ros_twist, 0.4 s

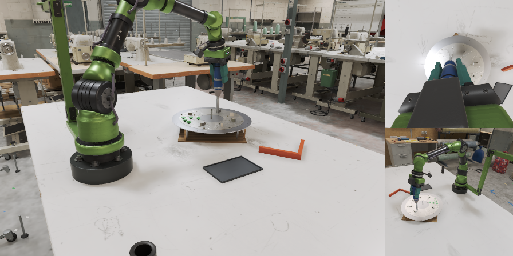R 518 132 195, 25 8 -97, 31 -95 0, 37. Camera -172 -743 401, 51 79 -35, 84 -54 1

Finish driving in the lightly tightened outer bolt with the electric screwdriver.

twist: {linear: {x: -0.001, y: -0.001, z: 0.005}, angular: {x: 0.00, y: 0.00, z: 0.00}}
gripper: {position: 0.000}
